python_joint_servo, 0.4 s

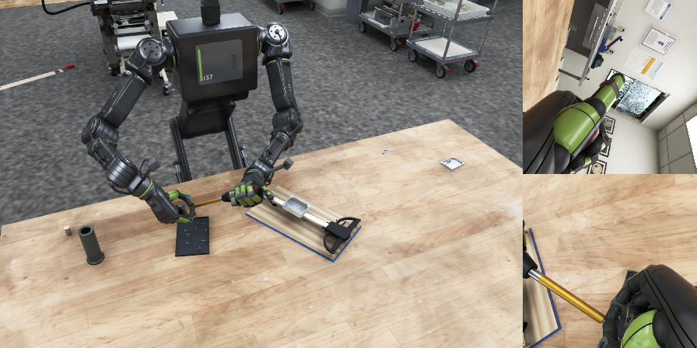R joints 42 44 -29 78 89 -77 47, 538 -228 109, -29 83 -48, 83 -4 -55, 0, tips 18 41 106, 19 53 107, 7 45 65, -10 42 57, -21 41 52. L joints 45 -4 -52 58 58 22 124, 650 -123 252, 30 -54 78, -89 14 44, 0, tips 68 -94 80, 21 -38 74, 5 -33 69, -11 -31 67, -29 -44 75. Torso joints 363. Base. Camera 1404 -378 907, -73 30 -62, 37 93 1
right.servo_j([0.740, 0.768, -0.502, 1.357, 1.546, -1.348, 0.817])
right.gripper.move(0.000)
right.move_thumb(0.018, 0.041, 0.106)
right.move_index(0.019, 0.053, 0.107)
right.move_middle(0.007, 0.045, 0.065)
right.move_ring(-0.010, 0.042, 0.057)
right.move_little(-0.021, 0.041, 0.052)
left.servo_j([0.793, -0.062, -0.900, 1.011, 1.019, 0.383, 2.160])
left.gripper.move(0.000)
left.move_thumb(0.068, -0.094, 0.080)
left.move_index(0.021, -0.038, 0.074)
left.move_middle(0.005, -0.033, 0.069)
left.move_ring(-0.011, -0.031, 0.067)
left.move_little(-0.029, -0.044, 0.075)
torso.move(0.363)
base.move(0.000, 0.000, 0.000)

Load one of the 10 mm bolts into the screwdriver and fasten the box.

right.servo_j([0.672, 0.853, -0.531, 1.625, 1.297, -1.203, 1.093])
right.move_thumb(0.019, 0.047, 0.103)
right.move_index(0.020, 0.049, 0.104)
right.move_middle(0.007, 0.045, 0.063)
right.move_little(-0.021, 0.042, 0.051)
left.servo_j([0.789, -0.065, -0.891, 1.017, 1.026, 0.371, 2.153])
left.move_thumb(0.065, -0.096, 0.080)
left.move_index(0.022, -0.039, 0.071)
left.move_middle(0.006, -0.034, 0.064)
left.move_ring(-0.011, -0.033, 0.063)
left.move_little(-0.029, -0.044, 0.073)
base.move(0.000, 0.000, 0.001)
